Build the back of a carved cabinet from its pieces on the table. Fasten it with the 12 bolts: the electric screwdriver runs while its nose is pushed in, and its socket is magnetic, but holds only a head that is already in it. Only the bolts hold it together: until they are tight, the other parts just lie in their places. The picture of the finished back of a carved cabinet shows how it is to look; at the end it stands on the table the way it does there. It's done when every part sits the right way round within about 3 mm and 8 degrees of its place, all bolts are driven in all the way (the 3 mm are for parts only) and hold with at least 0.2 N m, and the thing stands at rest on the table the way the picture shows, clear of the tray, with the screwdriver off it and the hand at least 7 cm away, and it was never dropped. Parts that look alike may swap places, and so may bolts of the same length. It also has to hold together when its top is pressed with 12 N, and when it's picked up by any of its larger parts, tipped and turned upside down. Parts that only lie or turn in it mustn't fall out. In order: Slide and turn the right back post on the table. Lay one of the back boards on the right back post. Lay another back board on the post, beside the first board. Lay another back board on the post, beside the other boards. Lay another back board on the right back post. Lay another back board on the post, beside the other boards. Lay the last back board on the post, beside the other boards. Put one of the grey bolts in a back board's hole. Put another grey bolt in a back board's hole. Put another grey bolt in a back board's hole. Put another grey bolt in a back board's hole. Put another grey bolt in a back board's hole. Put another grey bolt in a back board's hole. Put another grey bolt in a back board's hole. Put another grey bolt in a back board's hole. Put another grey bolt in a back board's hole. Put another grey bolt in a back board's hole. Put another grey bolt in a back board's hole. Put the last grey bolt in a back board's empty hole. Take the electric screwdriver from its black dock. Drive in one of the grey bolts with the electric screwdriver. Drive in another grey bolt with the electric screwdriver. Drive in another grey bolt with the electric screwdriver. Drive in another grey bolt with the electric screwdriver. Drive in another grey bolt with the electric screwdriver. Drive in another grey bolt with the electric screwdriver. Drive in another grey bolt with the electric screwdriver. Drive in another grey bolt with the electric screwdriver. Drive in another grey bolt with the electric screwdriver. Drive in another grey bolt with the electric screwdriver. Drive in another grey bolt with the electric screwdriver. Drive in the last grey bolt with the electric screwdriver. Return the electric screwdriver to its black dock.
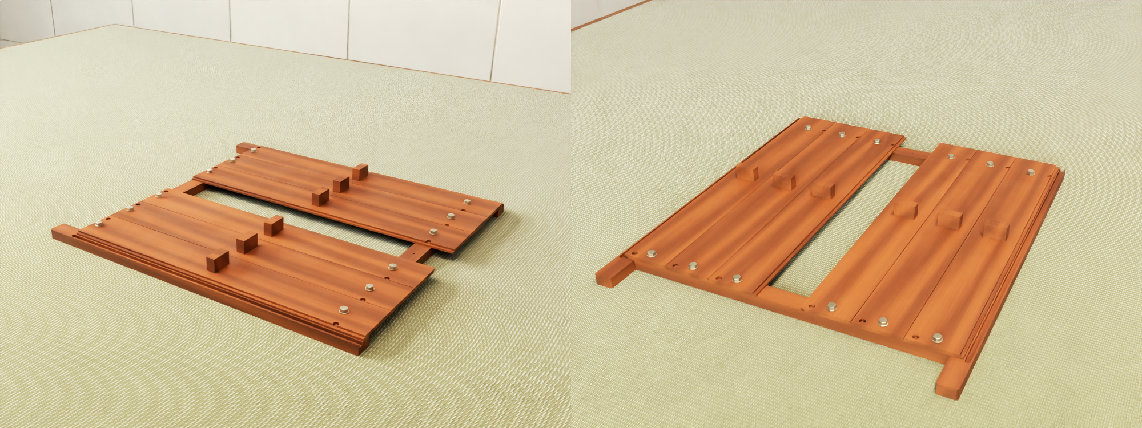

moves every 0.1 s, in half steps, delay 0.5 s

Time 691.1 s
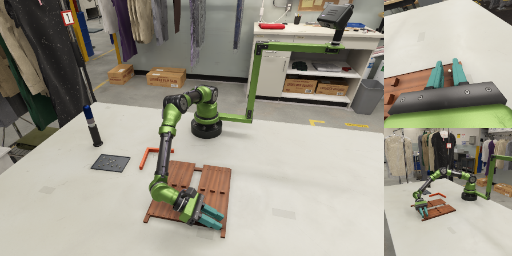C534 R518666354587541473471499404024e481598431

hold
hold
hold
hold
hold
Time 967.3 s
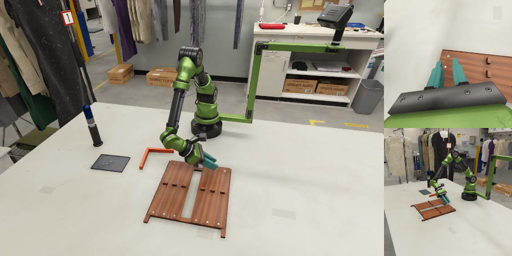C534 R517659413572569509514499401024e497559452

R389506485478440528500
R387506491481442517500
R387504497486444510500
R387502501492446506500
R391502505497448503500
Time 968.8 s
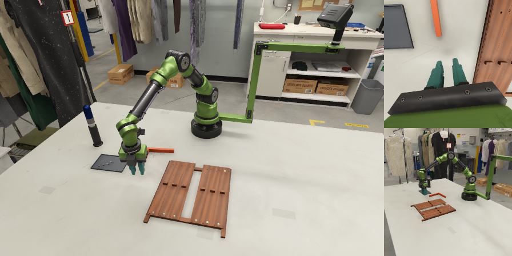C534 R438661408499600509600500501024e482564454

R407500550503456503500
R417502552501458503500
R436512546500466500500
R455524533500476500500
R476530519500486500500
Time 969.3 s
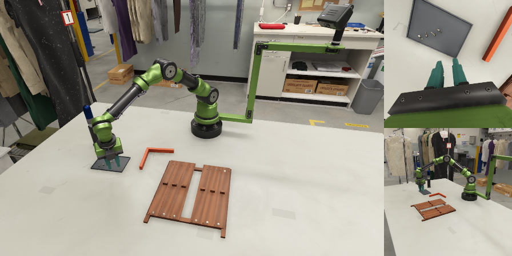C534 R411661419492599515590500544024e469572456

R491526508
R497516501
hold
hold
hold
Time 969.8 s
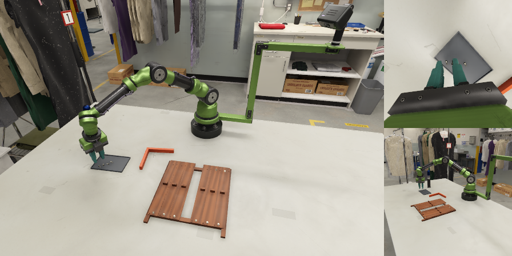C534 R391663431486598513571500571024e460578462

hold
hold
hold
hold
hold
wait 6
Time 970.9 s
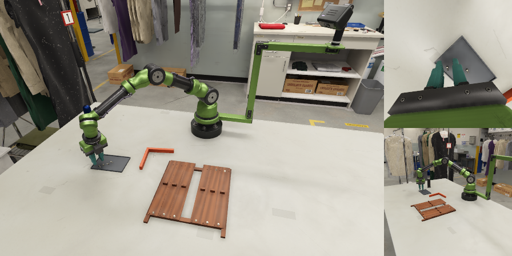C534 R390667432486598513569500572024e458579463

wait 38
R498504499500502500487
R494510500499508502500
R494514500499510502500
R496514499
R498512499
R500512500
R503510499
R506506496
R506502494
hold
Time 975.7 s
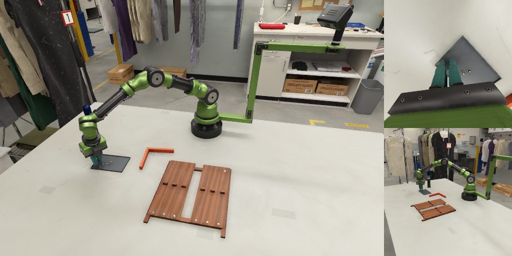C534 R389669432486598513572501569011e457582462

R501500498
R500502500
R500504500500500500489
hold
hold
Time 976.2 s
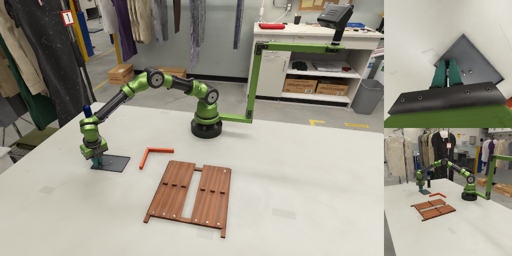C534 R390671431486598513572501569011e457582461

hold
hold
hold
hold
hold
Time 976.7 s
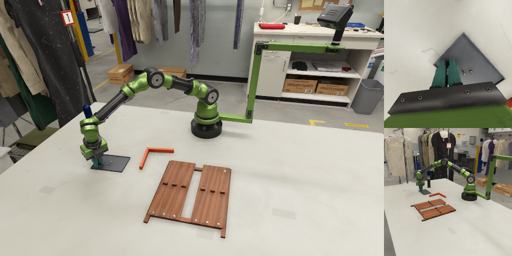C534 R390672431486598513572501569006e457582461

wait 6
R500502500500500500515
R500502500500500500505
hold
hold
hold
R499504497
R500504500500500500489
hold
hold
hold
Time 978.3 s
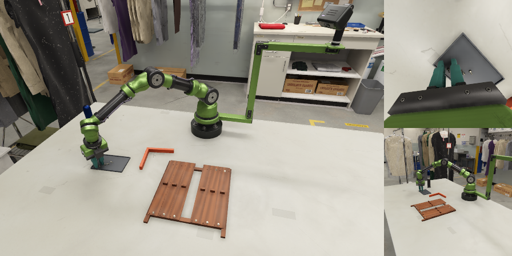C534 R390672431486598513572501569011e457582461

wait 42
R500504500
hold
hold
hold
hold
hold
hold
hold
hold
hold
hold
hold
hold
hold
hold
hold
hold
hold
hold
hold
hold
hold
hold
hold
hold
hold
hold
R503492499
R505476498500502500500
R523458493502514501500
R550450490502532501500
R579460485500548500500
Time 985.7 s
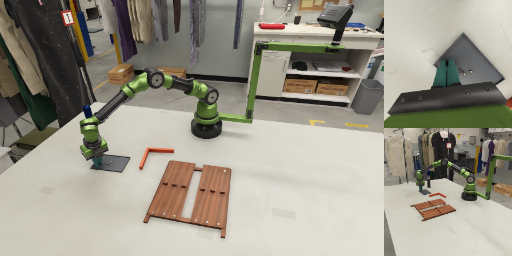C534 R390672431486598513572501569006e457582461

R597478483498560499500
R606492481495566496500
R607498484491568495500
R608502488489570496500
R607502490488570498500
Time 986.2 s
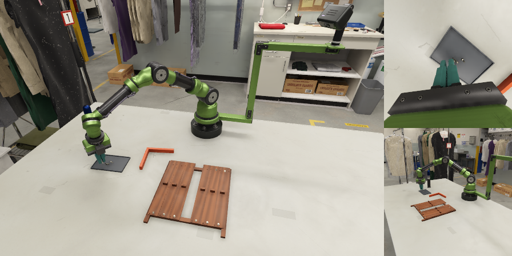C534 R397663429488598516582501557006e462577460

R608502493489570501500
R609500495493570502500
R608498499500570500500
R607496503506572496500
R604496506513572487500
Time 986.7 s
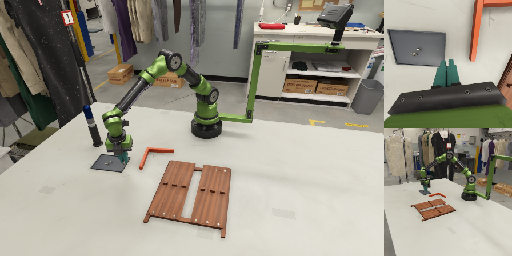C534 R426662425499599512600501499006e476564459

R597496508520570479500
R585494510523566470500
R576494511524560462500
R566494512524554453500
R557492511521550446500
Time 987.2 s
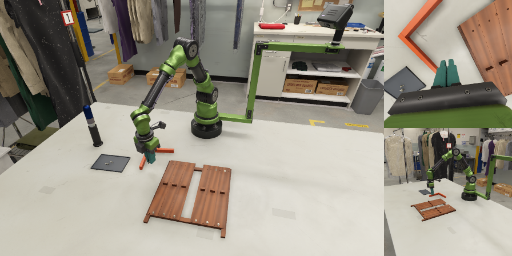C534 R454662425506599509579501439006e491554462

R549490511516546440500
R542490512513542437500
R533490514508536435500
R525492513503532436500
R519500513501528443500
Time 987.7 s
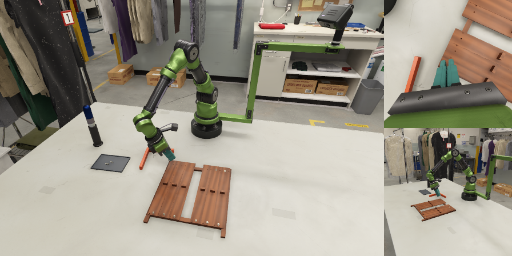C534 R475660428545588516534500406006e492556459

R515508512500524451500
R510518508497516465500
R505524504498508480500
R501520503
hold
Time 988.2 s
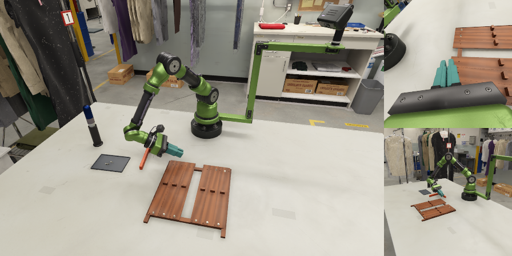C534 R485658431588547499499499400006e475567457

R500502500500500500500
hold
hold
hold
hold
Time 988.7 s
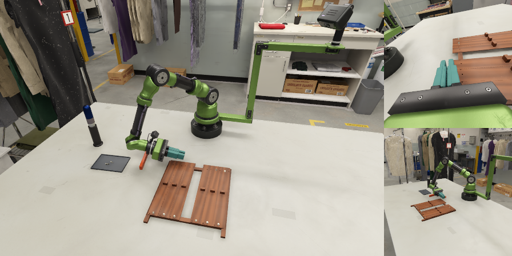C534 R487662433596526489489499401006e463578457

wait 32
R498502489
R493506477
R493508472
R494508475
R495506479
R495506484
R497506490
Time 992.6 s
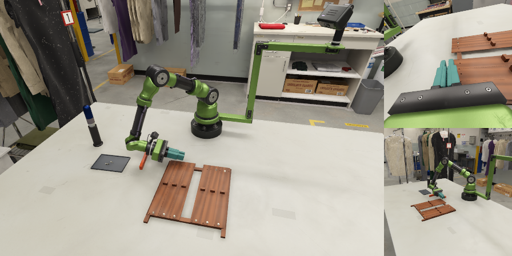C534 R486663431596526490489499401006e463579457

R499508496
R500506500
R500504500
hold
hold
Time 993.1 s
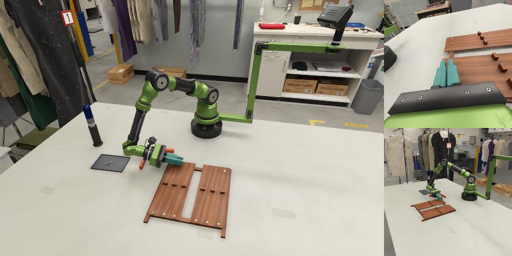C534 R485665425596526490489499401006e462582454

R501504503
hold
Re494500506
hold
hold
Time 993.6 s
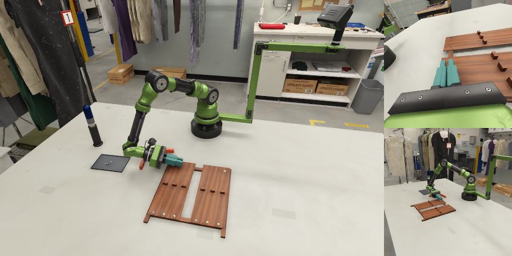C534 R485665425596526489489500401006e462583454

hold
hold
hold
R500502500
R502498501
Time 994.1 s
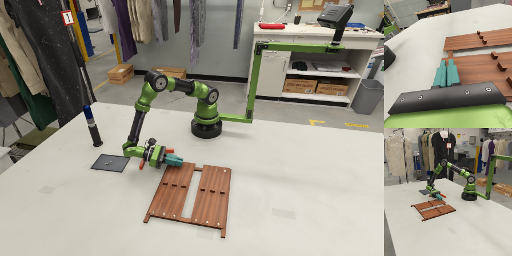C534 R485665425596526489489499401006e461583455

R504498501
R506500502
hold
R502502501
hold
hold
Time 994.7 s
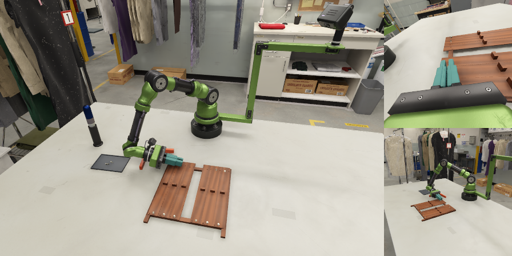C534 R485665425596526489489500401006e461583455

R503502499
hold
R502504501
hold
R500502500
hold
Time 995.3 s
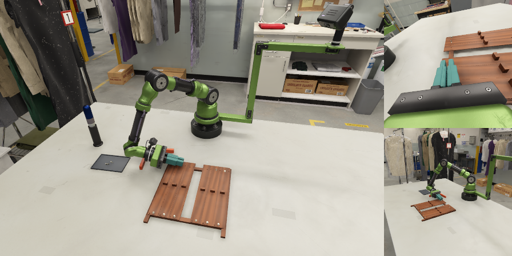C534 R485665425596526489489499401006e461583455

hold
hold
Re492500512
hold
hold
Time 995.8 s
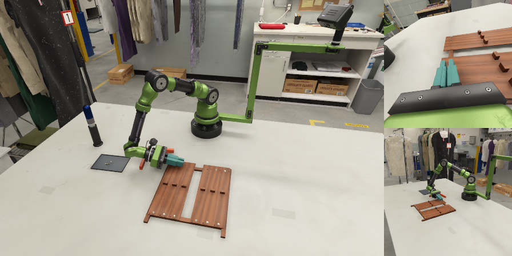C534 R486666425596526489489499401006e461583455

hold
hold
R500500500500500500518
hold
hold
